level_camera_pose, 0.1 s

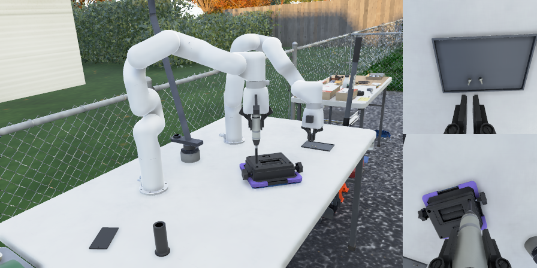R 193 411 1292, 0 100 0, -99 0 13, 34. L 532 612 1642, -5 100 -7, 80 0 -61, 8. Camera 677, -2 32 95, 100 7 0
R548603573500600500401500513034 L633653660495600493580500439008

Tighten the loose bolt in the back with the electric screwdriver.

R549604573500600500401500513000 L633653660495600493580500439009
